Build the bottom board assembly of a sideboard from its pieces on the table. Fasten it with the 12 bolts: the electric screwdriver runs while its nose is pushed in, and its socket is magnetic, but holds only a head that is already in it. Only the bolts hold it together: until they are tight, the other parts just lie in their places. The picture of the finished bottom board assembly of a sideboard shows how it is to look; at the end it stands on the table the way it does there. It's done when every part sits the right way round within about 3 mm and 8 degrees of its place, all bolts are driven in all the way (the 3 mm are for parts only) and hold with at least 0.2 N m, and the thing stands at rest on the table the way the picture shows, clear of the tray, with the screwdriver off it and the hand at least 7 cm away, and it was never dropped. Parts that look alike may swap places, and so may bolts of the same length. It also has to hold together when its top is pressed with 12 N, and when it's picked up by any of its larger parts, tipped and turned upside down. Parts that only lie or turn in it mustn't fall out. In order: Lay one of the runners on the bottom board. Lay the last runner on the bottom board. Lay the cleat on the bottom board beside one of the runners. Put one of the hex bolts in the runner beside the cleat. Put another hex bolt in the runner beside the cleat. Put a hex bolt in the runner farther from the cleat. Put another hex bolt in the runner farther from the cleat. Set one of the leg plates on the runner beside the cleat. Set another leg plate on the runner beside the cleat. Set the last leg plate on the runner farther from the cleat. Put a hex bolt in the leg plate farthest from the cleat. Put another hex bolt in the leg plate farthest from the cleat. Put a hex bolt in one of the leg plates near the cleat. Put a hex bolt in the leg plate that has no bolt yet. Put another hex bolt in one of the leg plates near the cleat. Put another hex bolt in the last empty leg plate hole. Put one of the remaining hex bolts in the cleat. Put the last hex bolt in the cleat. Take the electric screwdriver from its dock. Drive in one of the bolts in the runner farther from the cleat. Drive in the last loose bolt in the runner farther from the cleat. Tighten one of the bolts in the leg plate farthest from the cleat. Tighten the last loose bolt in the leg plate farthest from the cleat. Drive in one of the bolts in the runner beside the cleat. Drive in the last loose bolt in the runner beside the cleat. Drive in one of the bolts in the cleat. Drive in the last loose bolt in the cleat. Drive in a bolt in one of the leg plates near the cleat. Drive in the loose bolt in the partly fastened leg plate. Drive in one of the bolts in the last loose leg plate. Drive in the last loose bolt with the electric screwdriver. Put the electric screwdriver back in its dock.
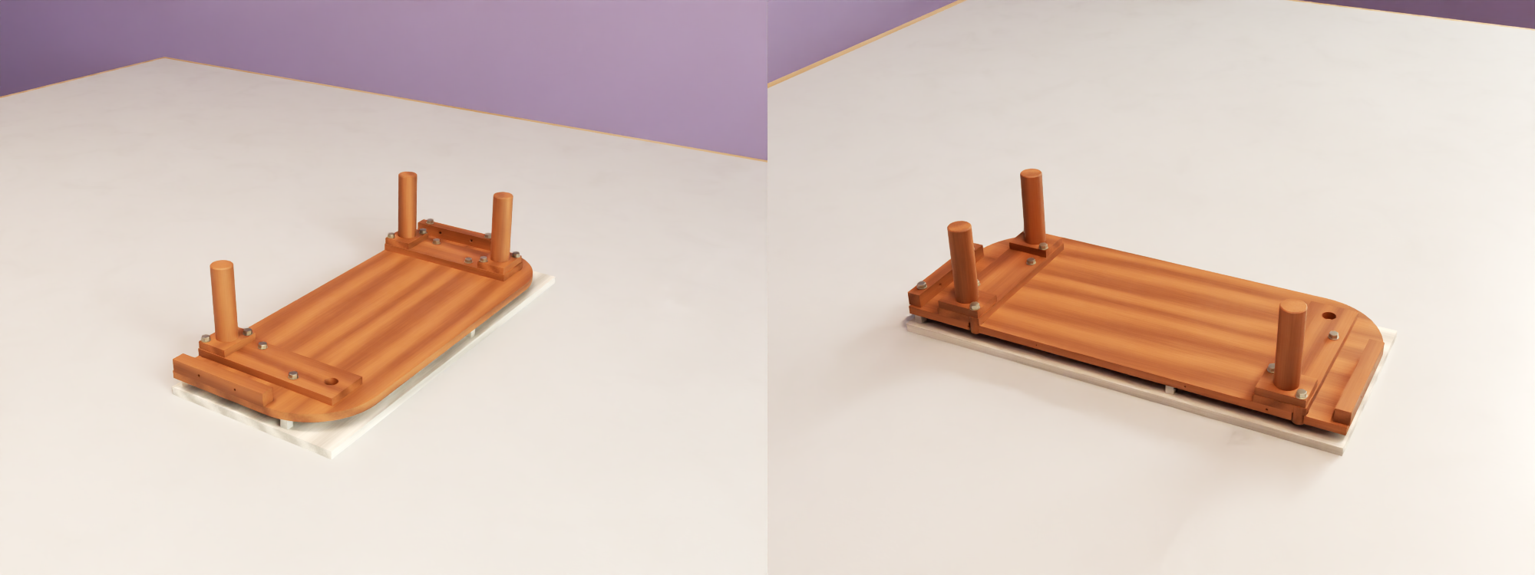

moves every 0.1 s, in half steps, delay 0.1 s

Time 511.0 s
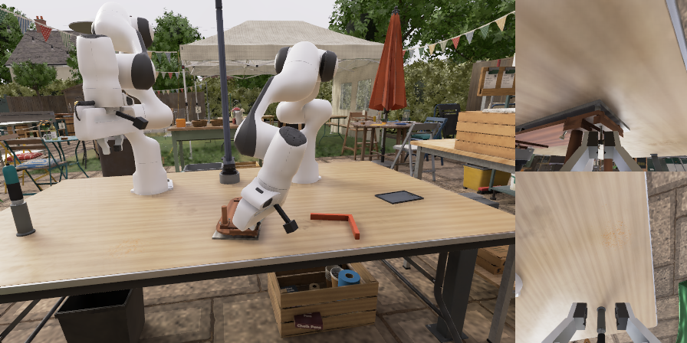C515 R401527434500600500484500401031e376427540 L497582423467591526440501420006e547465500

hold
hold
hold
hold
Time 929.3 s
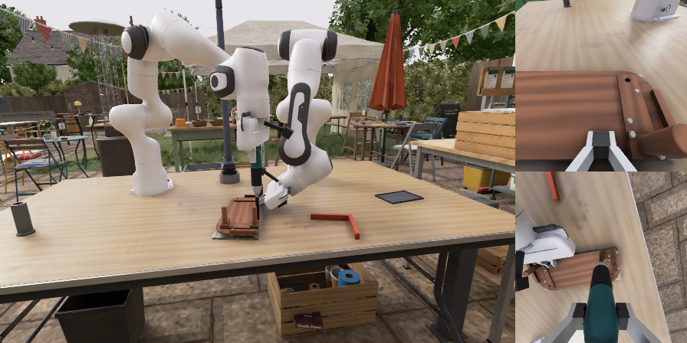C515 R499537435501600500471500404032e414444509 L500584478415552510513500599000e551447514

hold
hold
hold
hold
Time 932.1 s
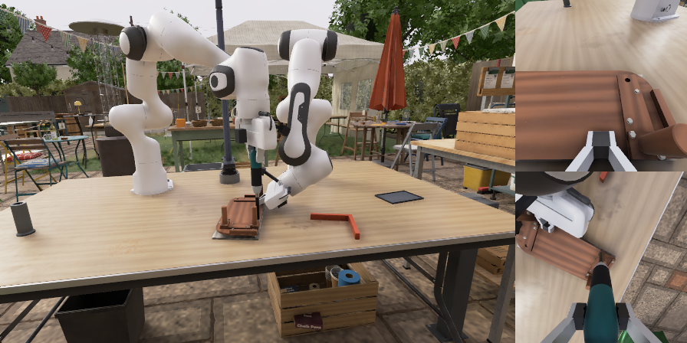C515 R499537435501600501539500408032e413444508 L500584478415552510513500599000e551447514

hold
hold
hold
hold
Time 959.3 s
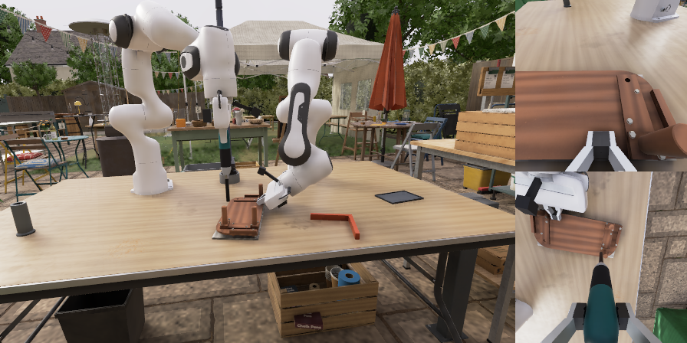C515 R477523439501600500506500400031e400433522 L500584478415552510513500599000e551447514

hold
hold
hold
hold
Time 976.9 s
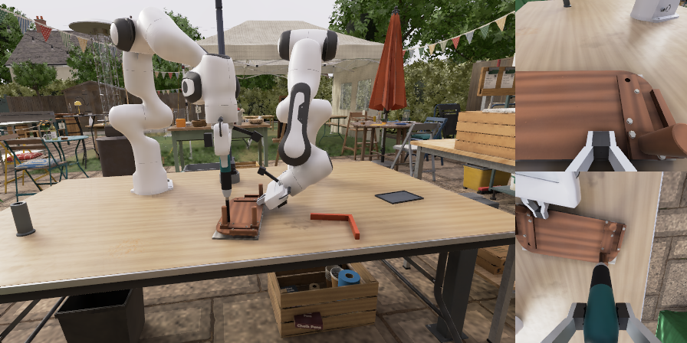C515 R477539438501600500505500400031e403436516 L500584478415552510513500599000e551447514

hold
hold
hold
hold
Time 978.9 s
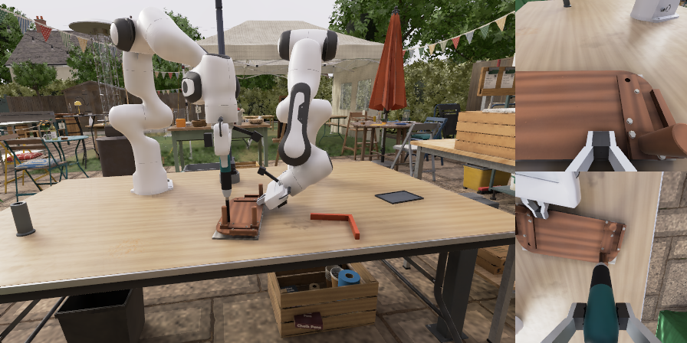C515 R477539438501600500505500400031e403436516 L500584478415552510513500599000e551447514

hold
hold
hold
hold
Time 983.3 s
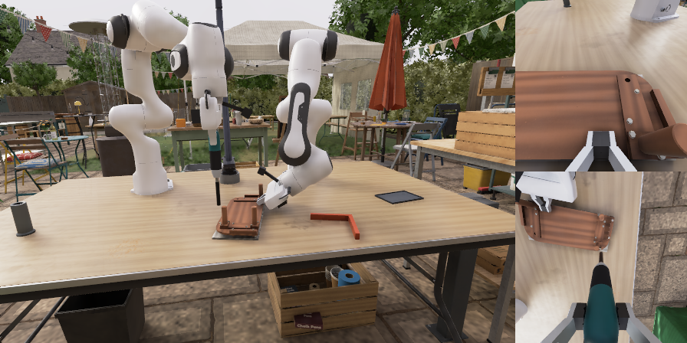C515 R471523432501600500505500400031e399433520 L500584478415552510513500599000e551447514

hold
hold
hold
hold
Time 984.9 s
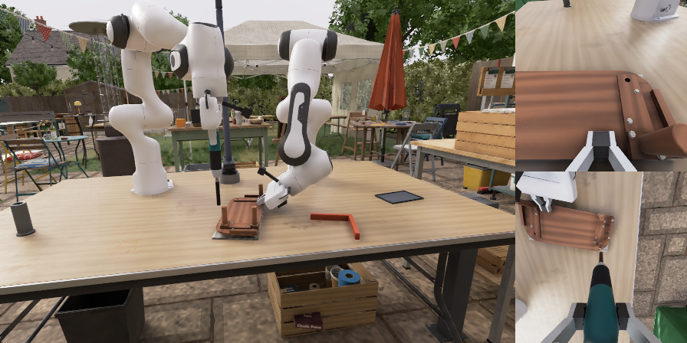C515 R471523432501600500505500400031e399433520 L500584478415552510513500599000e551447514

hold
hold
hold
hold
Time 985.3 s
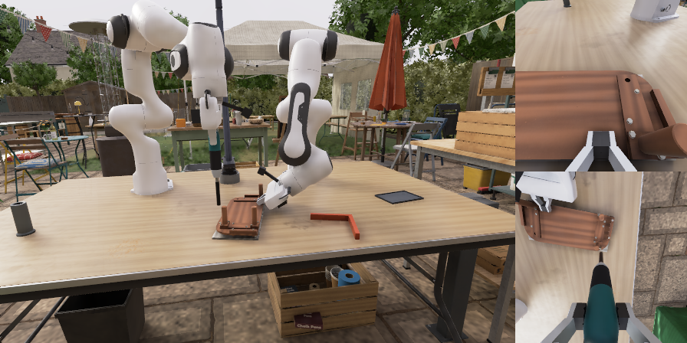C515 R471523432501600500505500400031e399433520 L500584478415552510513500599000e551447514

hold
hold
hold
hold
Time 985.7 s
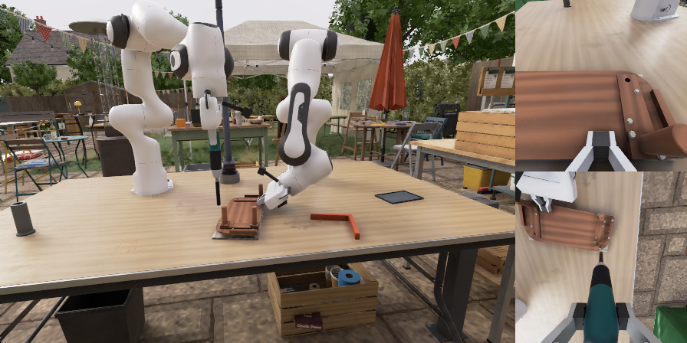C515 R471523432501600500505500400031e399433520 L500584478415552510513500599000e551447514

hold
hold
hold
hold
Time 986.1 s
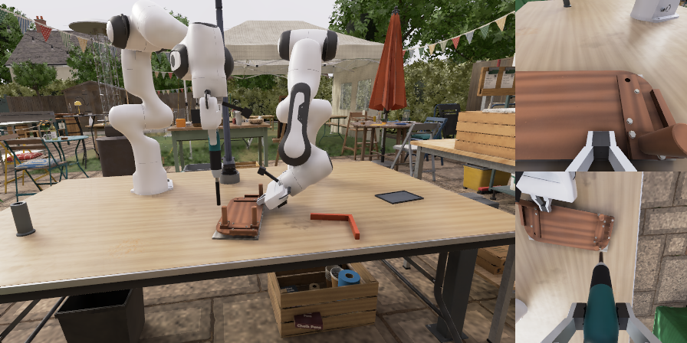C515 R471523432501600500505500400031e399433520 L500584478415552510513500599000e551447514

hold
hold
hold
hold
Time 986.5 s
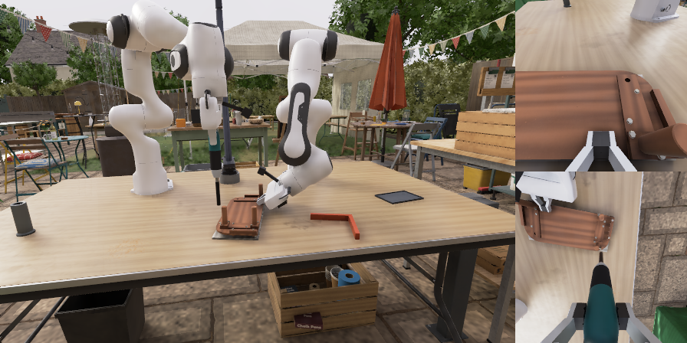C515 R471523432501600500505500400031e399433520 L500584478415552510513500599000e551447514

hold
hold
hold
hold
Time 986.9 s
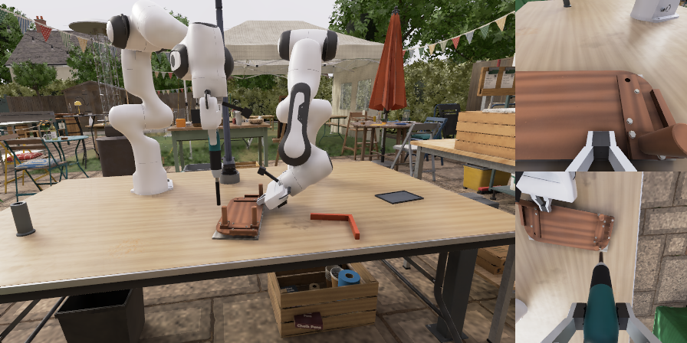C515 R471523432501600500505500400031e399433520 L500584478415552510513500599000e551447514

hold
hold
hold
hold
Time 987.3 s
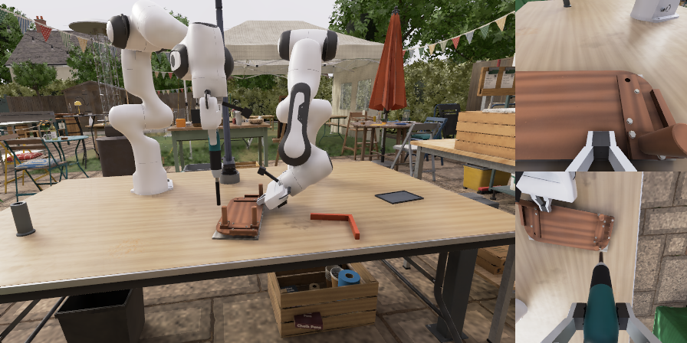C515 R471523432501600500505500400031e399433520 L500584478415552510513500599000e551447514

hold
hold
hold
hold
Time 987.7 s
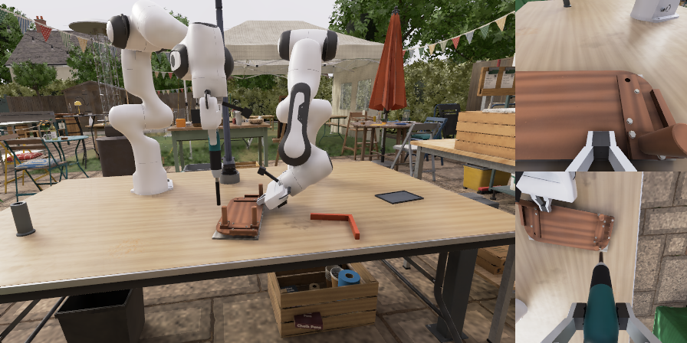C515 R471523432501600500505500400031e399433520 L500584478415552510513500599000e551447514

hold
hold
hold
hold
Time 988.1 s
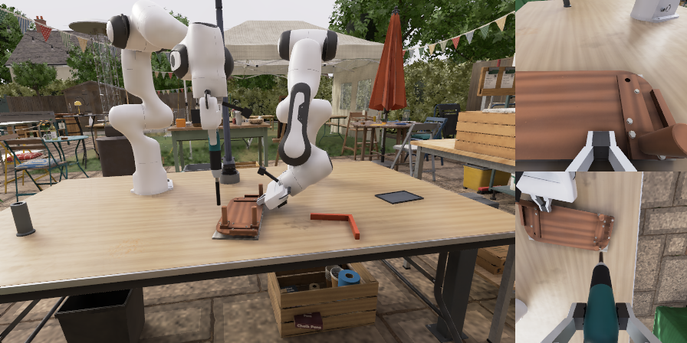C515 R471523432501600500505500400031e399433520 L500584478415552510513500599000e551447514

hold
hold
hold
hold
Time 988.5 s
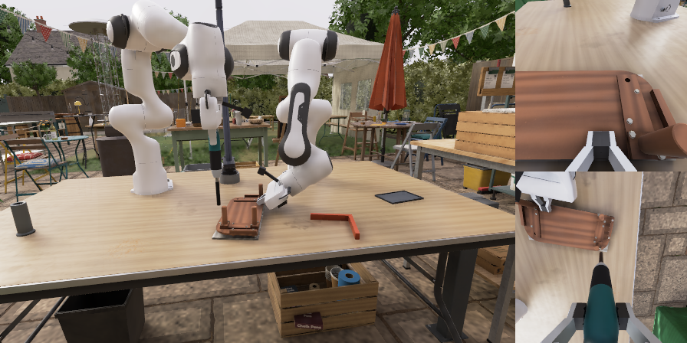C515 R471523432501600500505500400031e399433520 L500584478415552510513500599000e551447514

hold
hold
hold
hold
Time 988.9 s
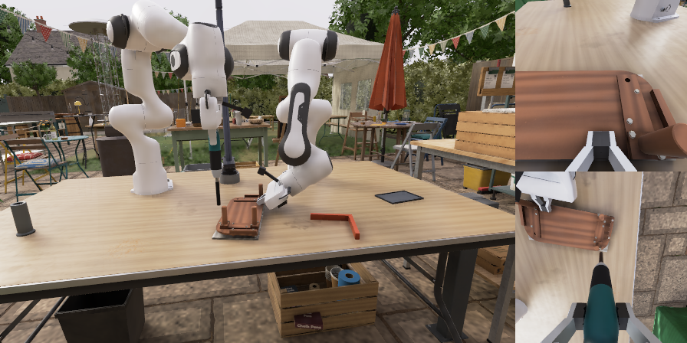C515 R471523432501600500505500400031e399433520 L500584478415552510513500599000e551447514

R500504500
R500510500
R500526500
R500540500
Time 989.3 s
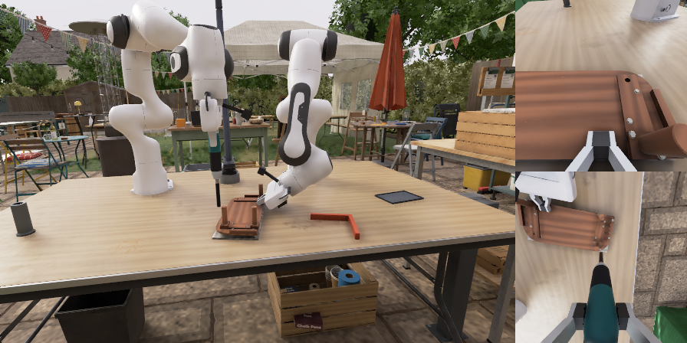C515 R471524432501600500505500400031e399433520 L500584478415552510513500599000e551447514

R501548502
R501542502
R501528502
R499520503
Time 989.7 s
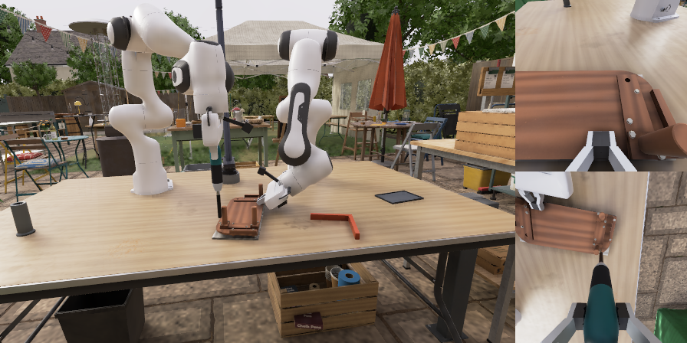C515 R471533432501600500505500400031e401435517 L500584478415552510513500599000e551447514

R499512503
R498508501
hold
R499502498
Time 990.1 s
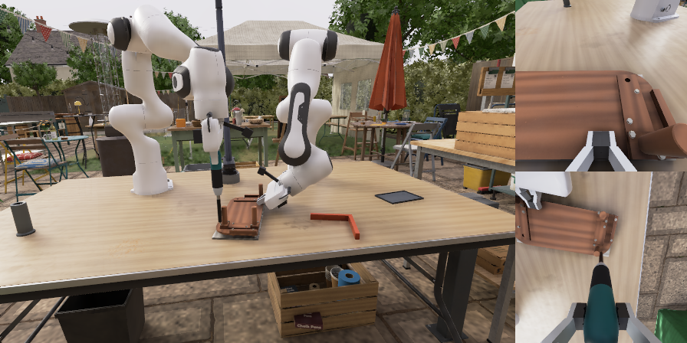C515 R471536432501600500505500400031e401435516 L500584478415552510513500599000e551447514

hold
R501500502
hold
R502500503
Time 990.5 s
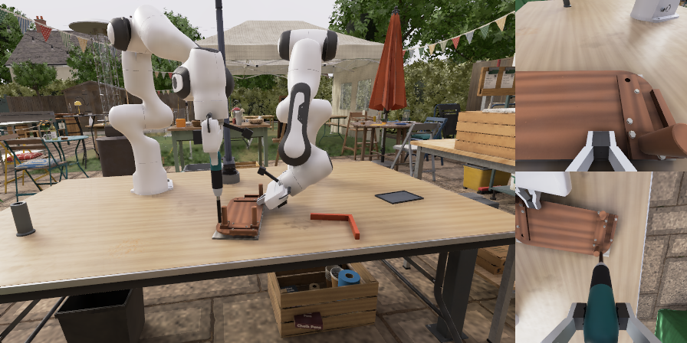C515 R471537432501600500505500400031e401436516 L500584478415552510513500599000e551447514

R499500503
R498500501
hold
R498500497
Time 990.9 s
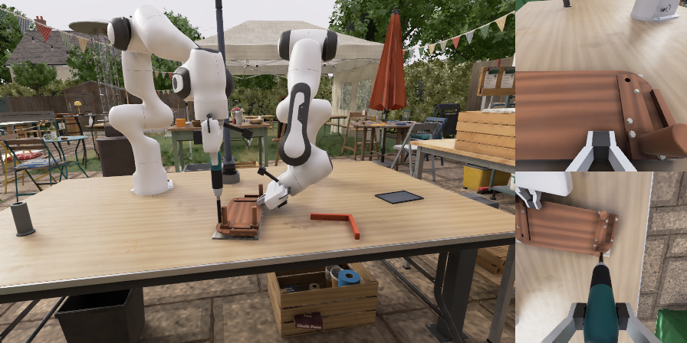C515 R471537433501600500505500400031e401435516 L500584478415552510513500599000e551447514

hold
hold
R503498501
hold
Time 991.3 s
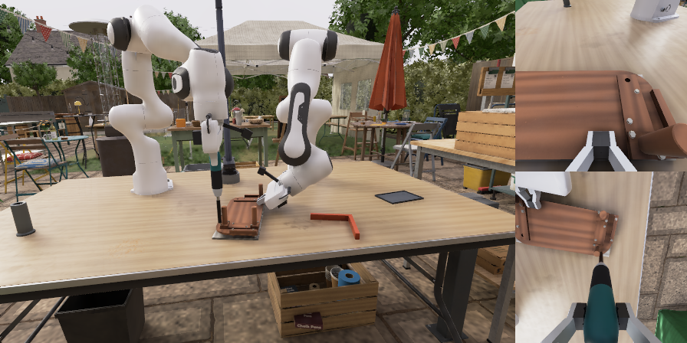C515 R471537432502600500505500400031e401435516 L500584478415552510513500599000e551447514

R503498501
R503500501
R504500500
R504498500
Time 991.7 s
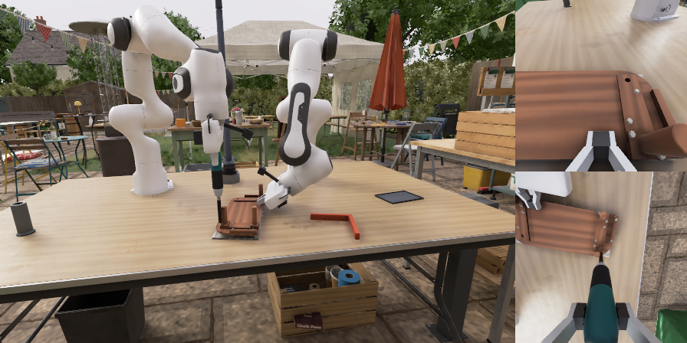C515 R471537433501600500505500400031e401436516 L500584478415552510513500599000e551447514

R503498501
hold
R500500500
R500500500
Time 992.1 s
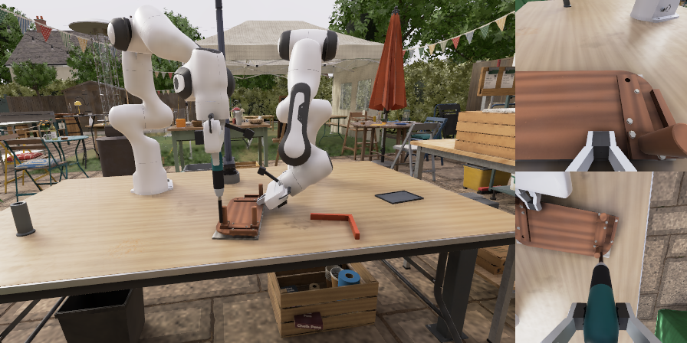C515 R472537433501600500505500400031e402436516 L500584478415552510513500599000e551447514

hold
R500500500
hold
hold
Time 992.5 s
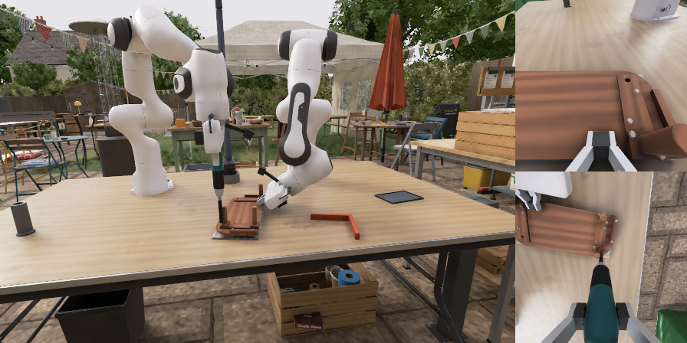C515 R472537433501600500505500400031e402436516 L500584478415552510513500599000e551447514

hold
hold
hold
hold
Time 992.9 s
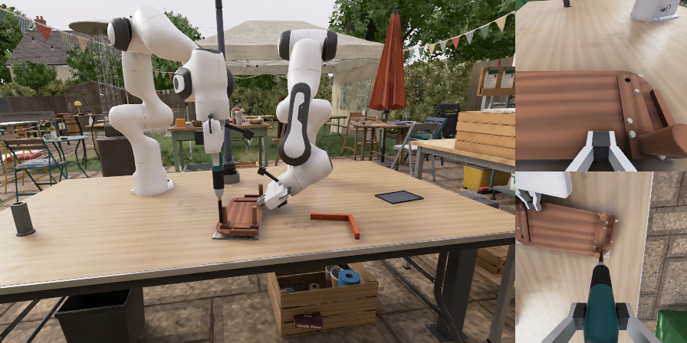C515 R472537433501600500505500400031e402436516 L500584478415552510513500599000e551447514

hold
hold
hold
hold
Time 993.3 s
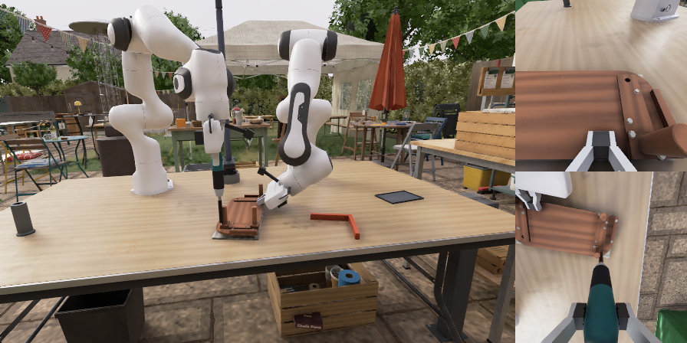C515 R472537433501600500505500400031e402436516 L500584478415552510513500599000e551447514

R500502500
R500506500
R500508500
R500510500
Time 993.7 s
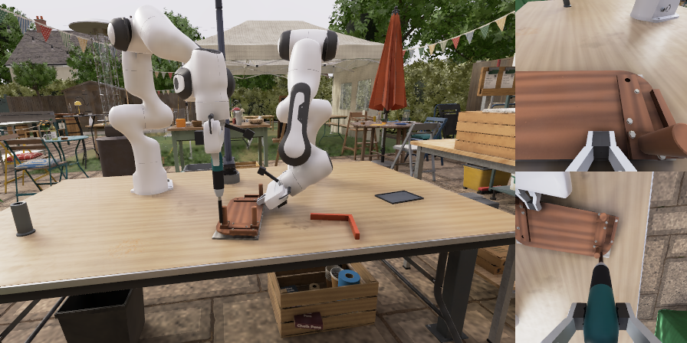C515 R472537433501600500505500400031e402436515 L500584478415552510513500599000e551447514

hold
hold
R498508501
hold
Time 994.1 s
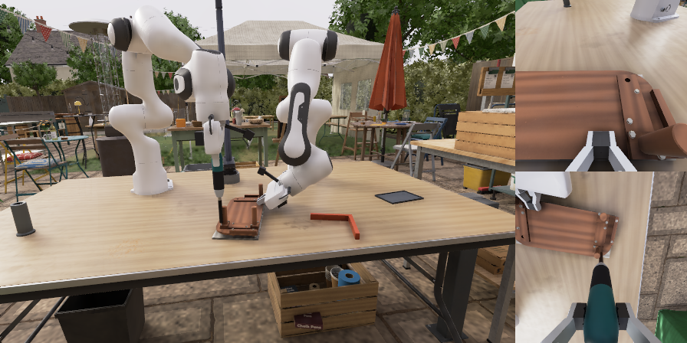C515 R472538433501600500505500400031e402436515 L500584478415552510513500599000e551447514

R500510500
hold
hold
hold
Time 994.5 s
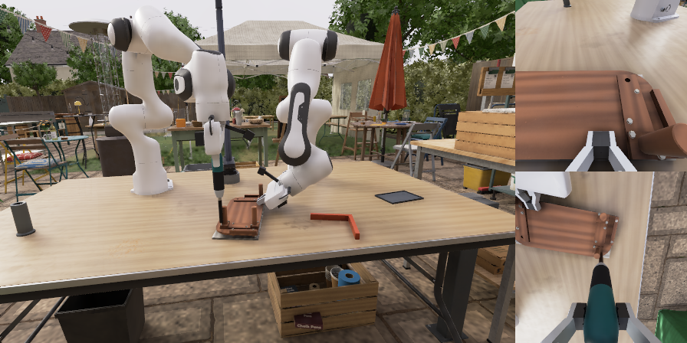C515 R472538432501600500505500400031e402436515 L500584478415552510513500599000e551447514

R498508501
hold
hold
R498508501
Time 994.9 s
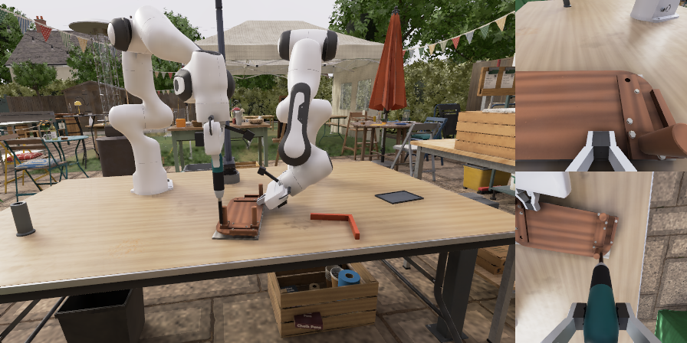C515 R472538432502600500505499400031e402436515 L500584478415552510513500599000e551447514

hold
hold
hold
hold
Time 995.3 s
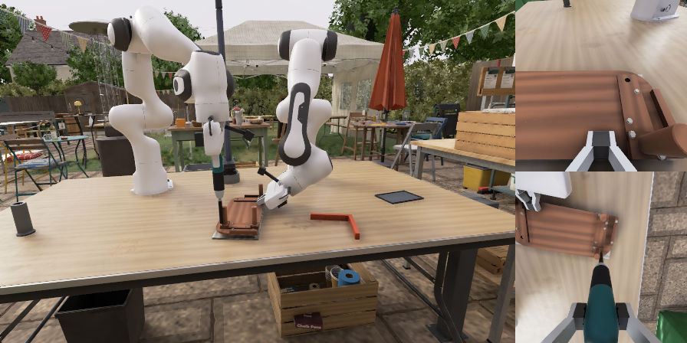C515 R472538432502600500505500400031e402436515 L500584478415552510513500599000e551447514

R500508500
R499508498
hold
hold
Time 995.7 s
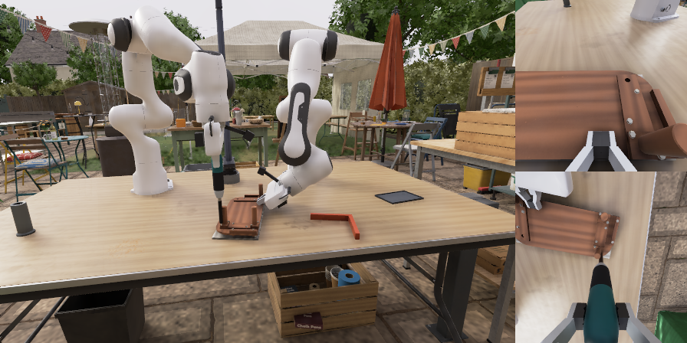C515 R472538432501600501506501400031e402436515 L500584478415552510513500599000e551447514

R499510503
hold
hold
hold
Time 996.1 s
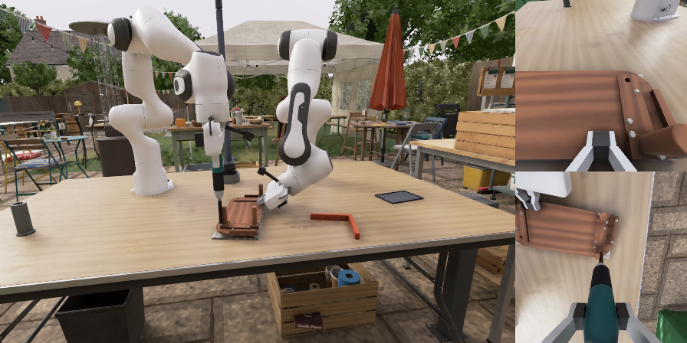C515 R472538433501600500505500400031e402436515 L500584478415552510513500599000e551447514

hold
hold
R500510500
hold
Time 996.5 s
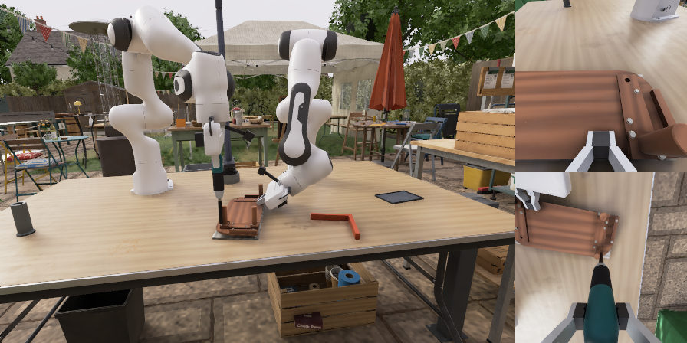C515 R472538433501600500505500400031e402436515 L500584478415552510513500599000e551447514

hold
hold
R499510503
hold
